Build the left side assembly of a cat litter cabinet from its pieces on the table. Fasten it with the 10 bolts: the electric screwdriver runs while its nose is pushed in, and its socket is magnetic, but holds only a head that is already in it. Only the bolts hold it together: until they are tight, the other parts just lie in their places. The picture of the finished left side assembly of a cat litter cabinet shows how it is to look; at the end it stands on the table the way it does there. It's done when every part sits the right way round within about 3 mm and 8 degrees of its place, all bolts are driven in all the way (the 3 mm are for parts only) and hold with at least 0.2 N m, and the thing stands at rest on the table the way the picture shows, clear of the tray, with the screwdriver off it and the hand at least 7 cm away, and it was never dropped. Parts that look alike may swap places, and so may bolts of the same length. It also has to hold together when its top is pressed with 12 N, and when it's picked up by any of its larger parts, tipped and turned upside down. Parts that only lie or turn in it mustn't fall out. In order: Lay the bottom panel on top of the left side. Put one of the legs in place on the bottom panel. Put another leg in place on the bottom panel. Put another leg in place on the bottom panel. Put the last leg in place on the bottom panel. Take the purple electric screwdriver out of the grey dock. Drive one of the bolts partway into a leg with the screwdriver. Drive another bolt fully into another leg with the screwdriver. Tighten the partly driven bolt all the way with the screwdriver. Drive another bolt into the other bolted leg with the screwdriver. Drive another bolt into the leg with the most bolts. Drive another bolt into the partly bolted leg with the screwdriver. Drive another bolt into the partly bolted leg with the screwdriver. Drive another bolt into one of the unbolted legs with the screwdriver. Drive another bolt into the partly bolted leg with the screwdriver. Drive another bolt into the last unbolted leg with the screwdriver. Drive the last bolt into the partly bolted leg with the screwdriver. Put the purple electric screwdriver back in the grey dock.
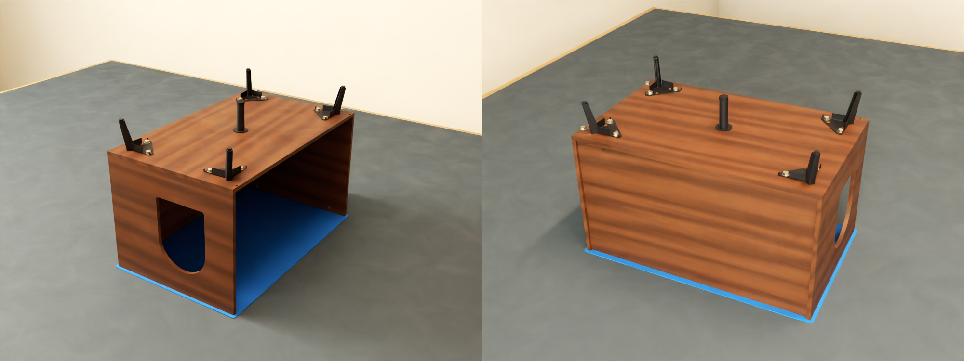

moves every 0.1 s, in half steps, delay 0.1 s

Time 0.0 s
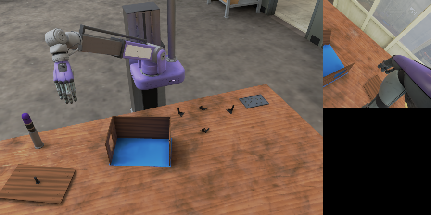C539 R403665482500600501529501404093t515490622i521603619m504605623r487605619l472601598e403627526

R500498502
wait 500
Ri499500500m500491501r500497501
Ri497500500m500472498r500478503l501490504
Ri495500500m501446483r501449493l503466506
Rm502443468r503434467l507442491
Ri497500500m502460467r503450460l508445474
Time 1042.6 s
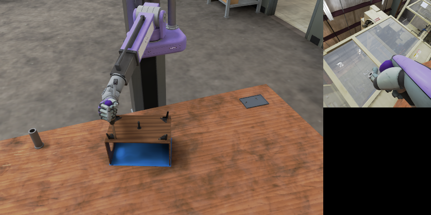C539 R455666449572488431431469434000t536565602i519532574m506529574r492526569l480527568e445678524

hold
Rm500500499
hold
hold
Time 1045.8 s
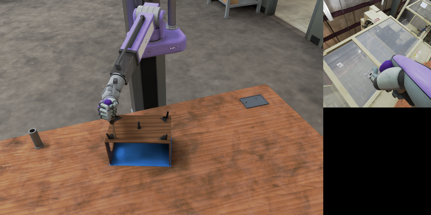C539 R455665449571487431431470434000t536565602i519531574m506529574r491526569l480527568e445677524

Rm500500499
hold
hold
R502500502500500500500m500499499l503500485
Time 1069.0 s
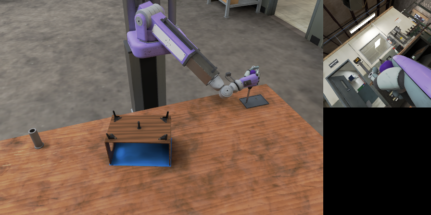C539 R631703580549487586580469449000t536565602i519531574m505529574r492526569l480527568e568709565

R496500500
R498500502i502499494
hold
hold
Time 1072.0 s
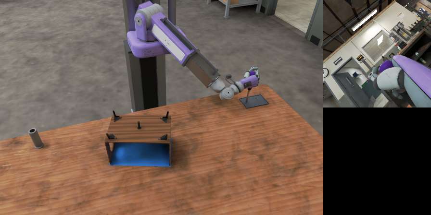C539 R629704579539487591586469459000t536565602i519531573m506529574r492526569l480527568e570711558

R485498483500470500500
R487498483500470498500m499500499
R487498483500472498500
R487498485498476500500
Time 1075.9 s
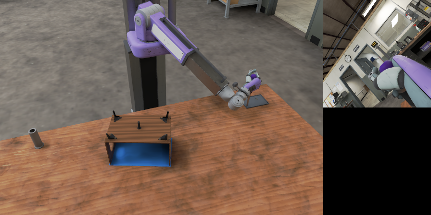C539 R624704574509487599594469488000t536565602i519531573m506529574r492526569l480527568e578711544

R502474504496502496500i502499494l503500485
R509480510492508494500
R515490517486514493500t498503499
R519498521481520489500i501499494
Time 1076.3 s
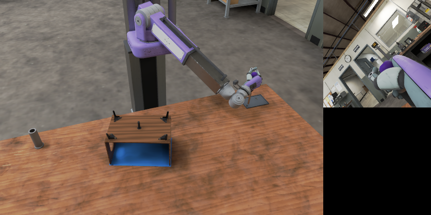C539 R625701575512490599593467486000t536566601i519531574m505529574r492526569l480527568e578707546

R519506525477524487500
R520510527477526487500l502500485
R520512531475526489500
R520516531475526489500
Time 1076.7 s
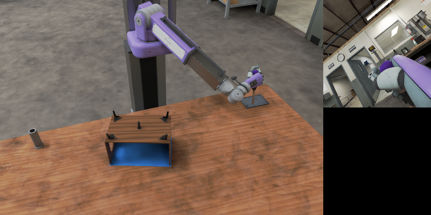C539 R631703580528503596586456476000t536565602i519531574m505529574r492526569l480527568e577706554

R518518533475528489500m501501499
R516522537475528489500
R514520541475528491500
R512520541476528493500l503501485
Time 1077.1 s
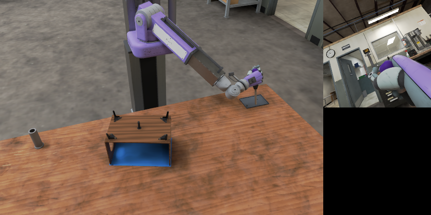C539 R636708586546515587577445469000t536565602i519531574m506529574r492526569l480527568e574707566

R512520539476528495500
R514522537474528497500m500500498
R514524535472528500500i500499494
R512524533472526502500
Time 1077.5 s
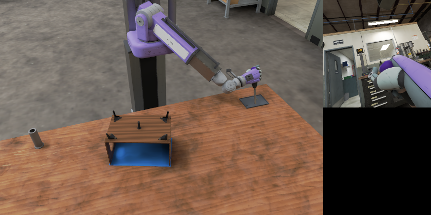C539 R640713594563527573568436464000t536565602i519531574m506529574r492526569l480527568e572708579

R512524531472524504500
R514524529472524506500m500499499
R514526527470524506500
R512530527468522506500
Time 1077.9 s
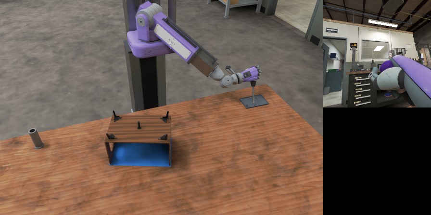C539 R644720600574540554563431465000t536565602i519532574m506529574r492526569l480527568e570708591

R507534526470520506500
R505536522474518507500i501499494
R501534514480512507500t498503498m499500498
R496532504488506505500
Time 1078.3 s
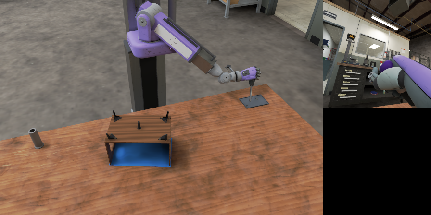C539 R646727603578551537561427470000t536565602i519532574m506529574r492526569l480527568e570710599

R496528498494504502500
R496522496496502502500
R496512496l502500485
hold
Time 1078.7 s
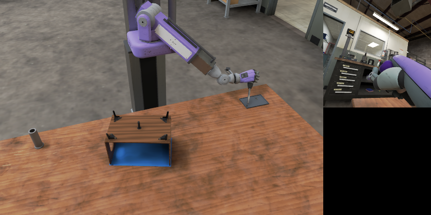C539 R646734603578554531562427472000t536565602i519532574m505529574r492526569l480527568e570714600

R498498500m501500498
hold
hold
hold
Rl503500485
Rm500500499
hold
hold
Ri502499494
hold
hold
hold
hold
Ri501499494
hold
Rl503501485
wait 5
Ri500499494m499500499
hold
hold
hold
hold
Rt499502499l502500485
Rm501500498
hold
Ri501499494
hold
hold
hold
Rl503501485
hold
hold
hold
R496498498t498503499
R494500496
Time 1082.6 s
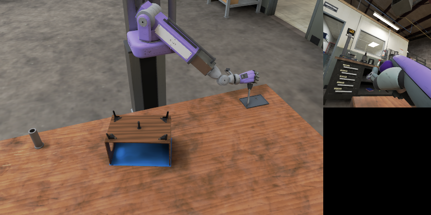C539 R645734603578554531562427472000t536565602i519531573m506529574r492526569l480527568e570714600

R494500494
R494500494l503500485
R496500492498502502500
R498498492
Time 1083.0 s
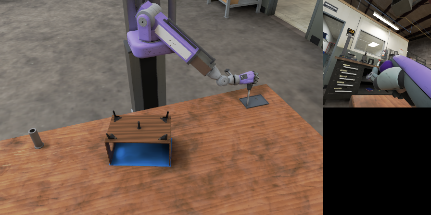C539 R645735602578554531562427471000t536565602i519531574m506529574r492526569l480527568e569715600

R500496492500502502500
R499496490500502500500r500503484
R494498492498500500500
R486498499498494500500t498503498i502499494
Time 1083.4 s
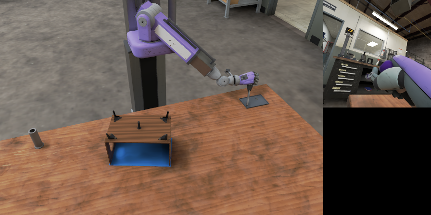C539 R645735600579554530562427471000t536565602i519531574m506529574r492526569l480527568e569715598

R478498503500488502500
R472498506500482502500m499500499
R474496507500484502500l502500485
R480496505500488500500i501499494
